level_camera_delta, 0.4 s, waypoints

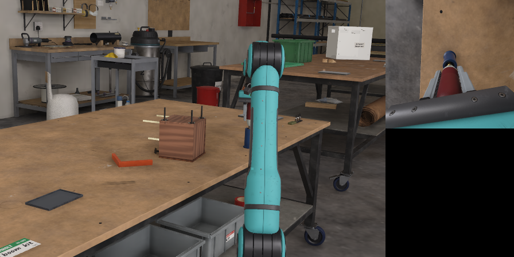R 269 421 2205, 0 100 0, -99 0 14, 35. Base. Camera 555, 1 21 98, 100 -3 0

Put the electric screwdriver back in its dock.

R499504501500500500465 B500500500
